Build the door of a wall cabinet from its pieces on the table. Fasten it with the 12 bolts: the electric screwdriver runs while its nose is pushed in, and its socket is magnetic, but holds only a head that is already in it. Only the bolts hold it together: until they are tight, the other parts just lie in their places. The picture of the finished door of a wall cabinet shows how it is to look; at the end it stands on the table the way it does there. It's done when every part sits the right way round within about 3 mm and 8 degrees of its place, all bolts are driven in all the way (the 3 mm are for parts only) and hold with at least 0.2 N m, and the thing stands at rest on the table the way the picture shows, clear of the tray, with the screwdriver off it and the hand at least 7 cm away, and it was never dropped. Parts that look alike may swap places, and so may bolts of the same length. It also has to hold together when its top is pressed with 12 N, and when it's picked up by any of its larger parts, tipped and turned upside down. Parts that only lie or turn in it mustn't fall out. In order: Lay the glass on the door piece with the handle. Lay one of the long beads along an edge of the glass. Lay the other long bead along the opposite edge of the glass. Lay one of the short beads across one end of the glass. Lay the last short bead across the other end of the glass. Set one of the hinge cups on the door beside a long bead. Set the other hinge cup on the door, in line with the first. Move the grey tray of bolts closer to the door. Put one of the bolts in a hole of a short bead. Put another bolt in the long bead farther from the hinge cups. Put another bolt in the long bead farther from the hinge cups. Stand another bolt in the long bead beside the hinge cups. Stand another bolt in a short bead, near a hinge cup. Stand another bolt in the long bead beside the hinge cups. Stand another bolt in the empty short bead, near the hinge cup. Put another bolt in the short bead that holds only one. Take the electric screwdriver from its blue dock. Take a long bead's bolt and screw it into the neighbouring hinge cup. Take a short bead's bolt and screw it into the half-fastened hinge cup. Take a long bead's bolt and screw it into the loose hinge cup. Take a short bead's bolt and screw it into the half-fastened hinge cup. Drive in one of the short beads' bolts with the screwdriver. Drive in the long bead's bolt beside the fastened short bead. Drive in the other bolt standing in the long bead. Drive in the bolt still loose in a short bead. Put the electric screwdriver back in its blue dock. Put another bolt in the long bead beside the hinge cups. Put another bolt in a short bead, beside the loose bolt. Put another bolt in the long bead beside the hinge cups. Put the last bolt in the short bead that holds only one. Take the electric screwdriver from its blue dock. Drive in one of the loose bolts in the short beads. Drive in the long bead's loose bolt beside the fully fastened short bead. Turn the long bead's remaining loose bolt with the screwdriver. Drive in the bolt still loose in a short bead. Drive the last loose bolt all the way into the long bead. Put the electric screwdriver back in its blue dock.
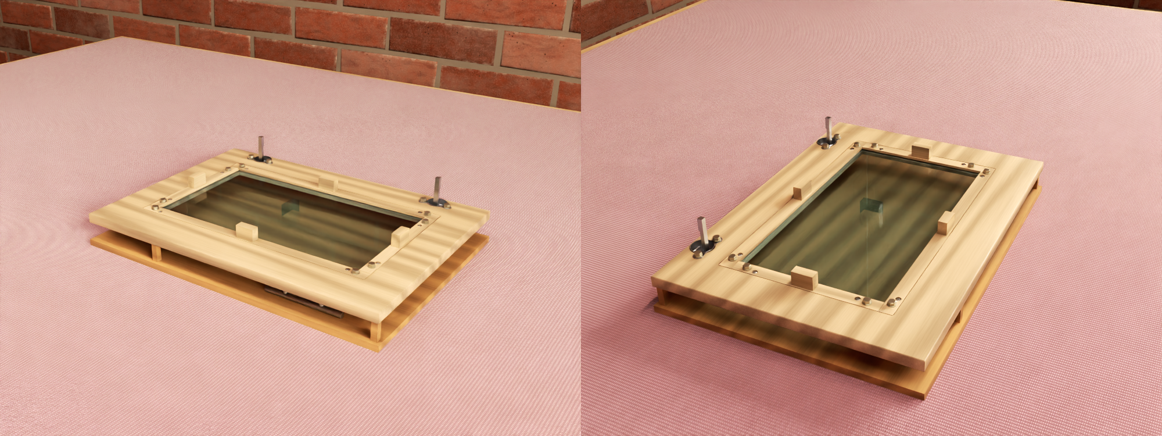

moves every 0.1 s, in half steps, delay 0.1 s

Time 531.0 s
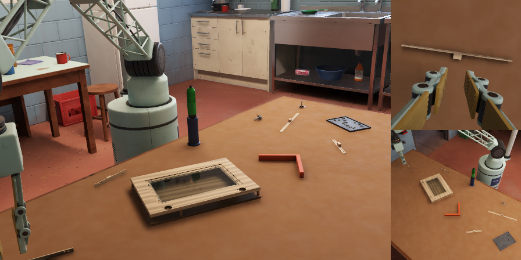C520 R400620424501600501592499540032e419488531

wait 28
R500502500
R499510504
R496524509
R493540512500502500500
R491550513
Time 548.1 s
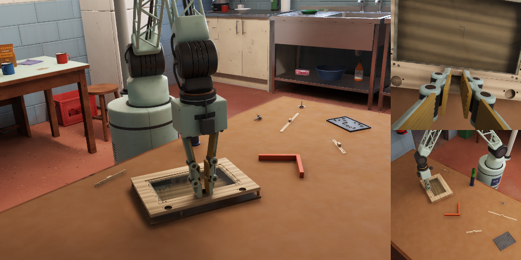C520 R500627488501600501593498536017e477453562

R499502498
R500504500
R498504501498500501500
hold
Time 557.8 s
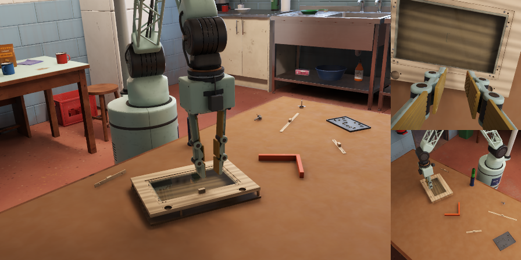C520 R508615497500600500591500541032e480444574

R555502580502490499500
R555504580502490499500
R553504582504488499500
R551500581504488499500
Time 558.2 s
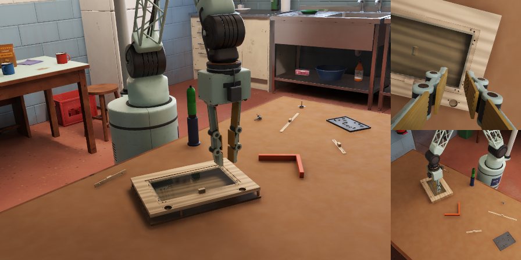C520 R518615512500600499588501547032e485441581

R550498577504490499500
R553498580503490497500
R555504582503490497500
R551504583504490499500
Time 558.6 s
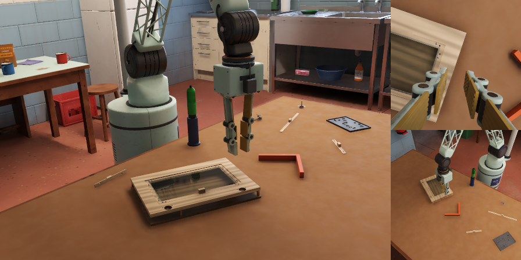C520 R529616530500600499584501554032e491437591

R549504582504490499500
R551502583504488499500
R554500584503488497500
R555498582503490497500
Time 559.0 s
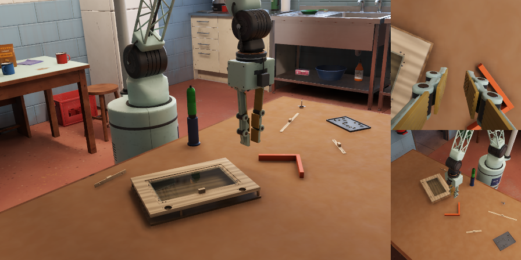C520 R540616547499600499580501561032e498434600

R552498579504490499500
R554504578504488499500
R550506579506488498500
R551504583505490496500
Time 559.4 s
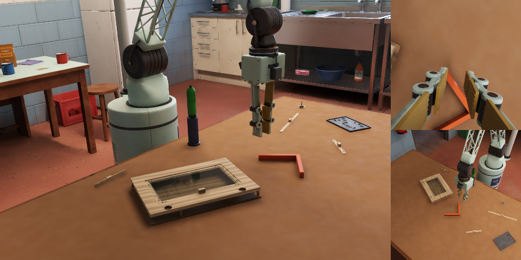C520 R553616567499600499574501568032e506433612

R552502587503490497500
R552502587503490497500
R551502583504490499500
R552498585506488498500
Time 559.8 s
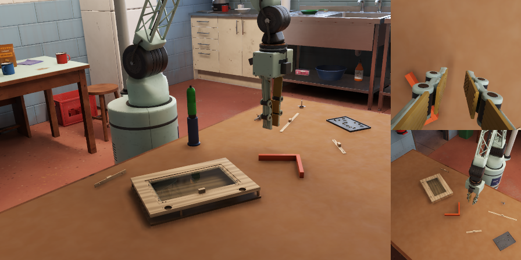C520 R564617585499600499568502573032e513432622

R553496589505488496500
R552496585503490497500
R553498580504490499500
R552502579506488498500
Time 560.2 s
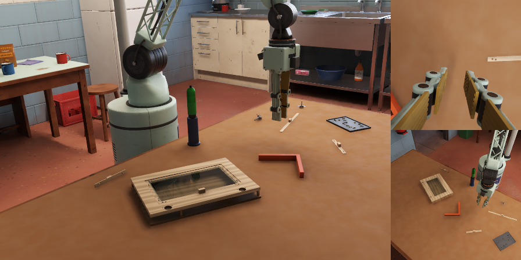C520 R574616601499600498563502578032e517432630

R550506579506488498500
R550504579505490496500
R550502579503490497500
R551498581503490497500
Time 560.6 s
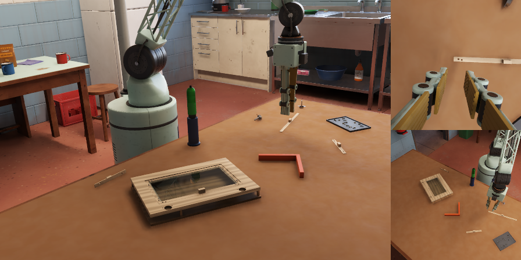C520 R586617620499600499556501583032e525433642

R553502580504490499500
R547504569504490499500
R539510555506492498500
R525512534
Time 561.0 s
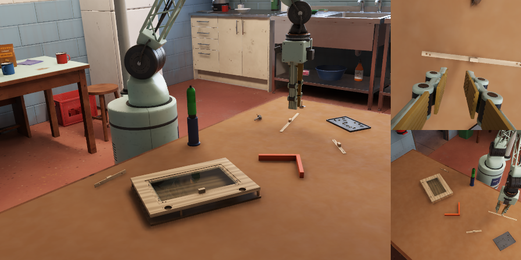C520 R596618636499600499550502587032e531435650

R513514515503498497500
R504508505
hold
hold
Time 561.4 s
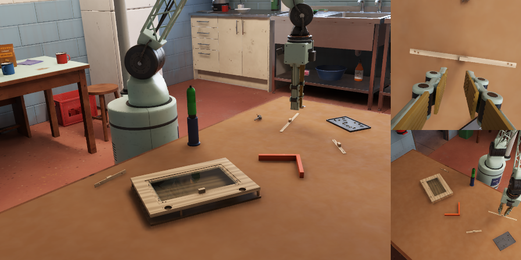C520 R597619638500600500549500587032e532436651

R502500499
hold
hold
hold
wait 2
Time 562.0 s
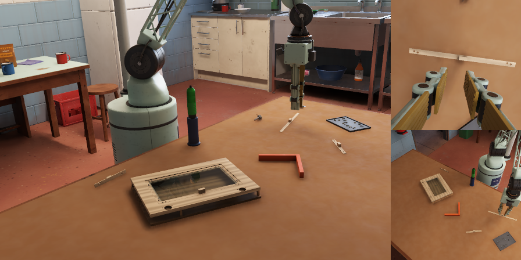C520 R598619638500600500549500587032e532436650

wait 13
R500502500
R499510502
R496520507
R491536513
R489546518
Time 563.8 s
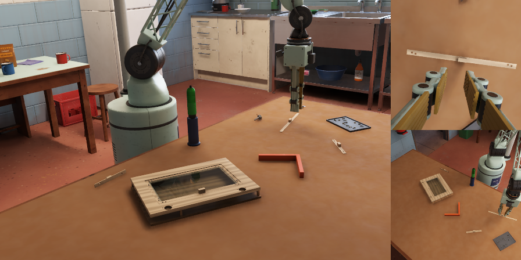C520 R597622639500600500549500587032e534437650

R490548517
R494542514
R496532507
R497526503
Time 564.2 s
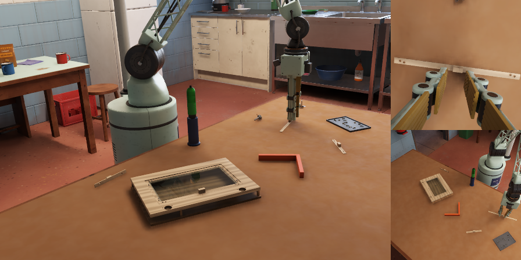C520 R595633642500600500549500587032e542443651

R496516501
R498510501
hold
hold
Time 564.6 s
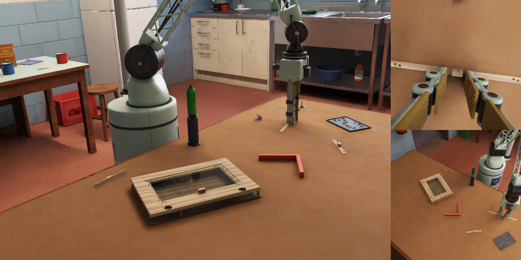C520 R595635642500600500549500587032e544444651

R500500500500500500468
hold
hold
hold
hold
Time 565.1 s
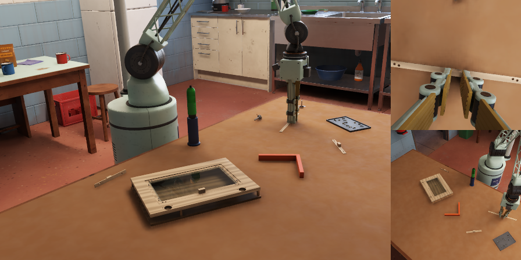C520 R595635642500600500549500587017e544444651

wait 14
R502494499
R502484499
R496472493500502500500
R487462483
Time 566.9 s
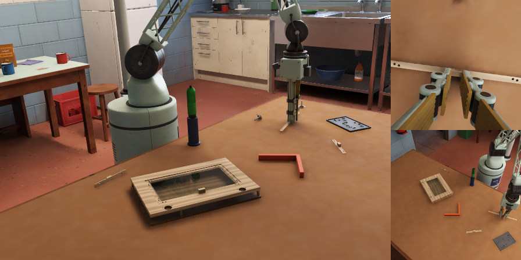C520 R595634642500600500549500587017e543443651

R470464467502506501500
R454476451502508501500
R446490437501510502500
R440494430499512502500
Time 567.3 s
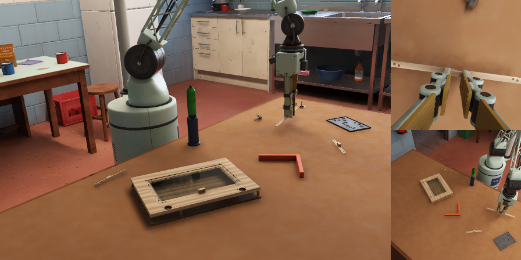C520 R589627636501600502552498585017e534438647

R441494426497512503500
R439492426497512503500
R439494426497512503500
R439496426497512503500
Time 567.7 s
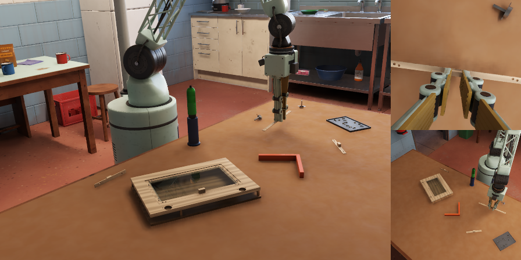C520 R575625618501600503560497580017e524434634

R439496426497510503500
R439496426497510503500
R441496426497512503500
R443496425495512504500
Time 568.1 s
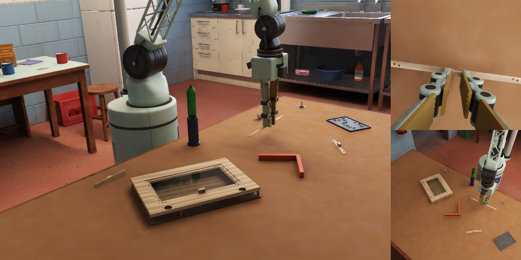C520 R563625604502600503566497575017e518433627

R443496425495512504500
R443492425497512503500
R441492426497512505500
R437492427497510505500
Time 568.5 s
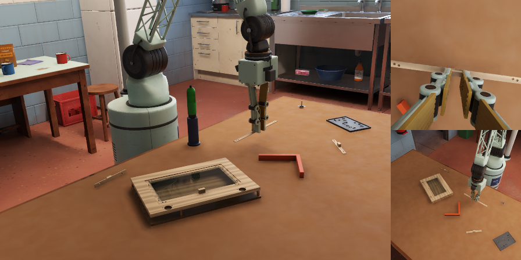C520 R551623588502600503572497569017e509432618

R434496425495510504500
R434496423495512504500
R436498423497512503500
R438498422497512505500
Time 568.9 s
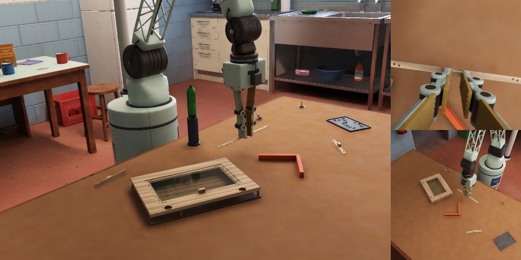C520 R537622572502600502578497563017e500431609

R440498424495512506500
R441496426495510506500
R441494428497510503500
R441490426497512503500
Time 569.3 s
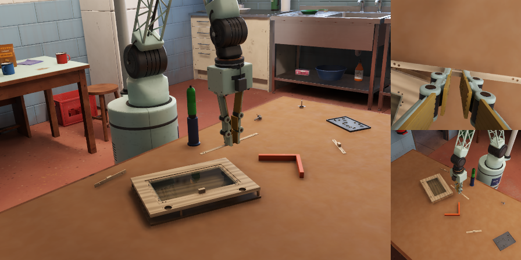C520 R524621556502600503583497556017e491432600

R439490426497512505500
R437494427497512505500
R439496426497512503500
R438494424497512503500
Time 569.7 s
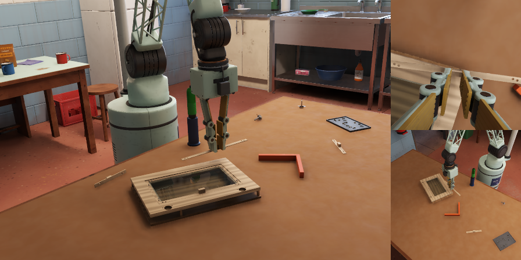C520 R509619539502600503588497547017e480433591

R438490422497512505500
R440492424497512505500
R444496431497510503500
R450500442495508504500
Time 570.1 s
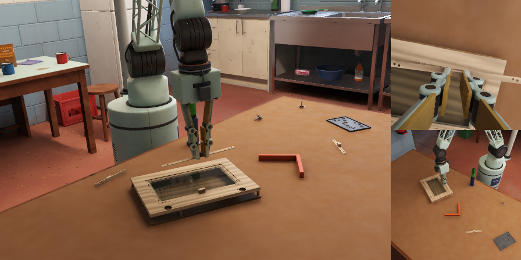C520 R498618525502600503591497540017e474435586

R463502459497506503500
R481506478497504503500
R495506491
hold
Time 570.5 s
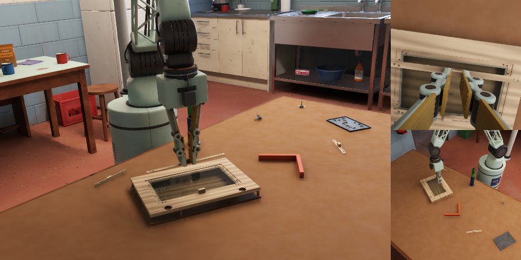C520 R489618516502600502593497536017e470437581

R500500500
hold
hold
hold
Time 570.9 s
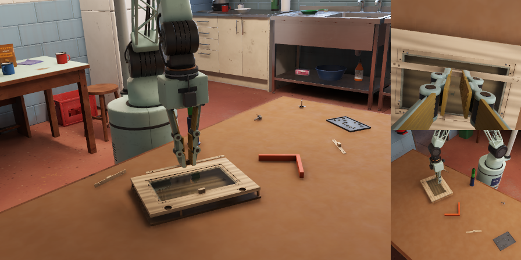C520 R489618516501600501593499536017e470437581

hold
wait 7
R499502502499500502500
R498506509497500505500
R496510514496500507500
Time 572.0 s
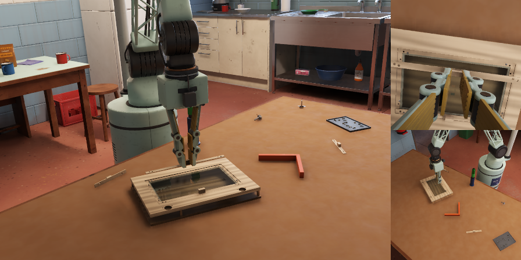C520 R489619516500600501593499536017e470437581

R492512517497500511500
R494516516497500511500
R499518511
R499518504499500504500
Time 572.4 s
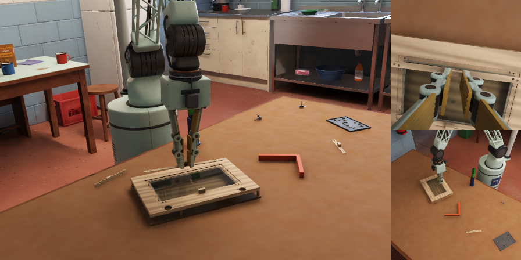C520 R488621519494600498593506536017e473437582

R499516502
R498514501
R498510499
R500506500
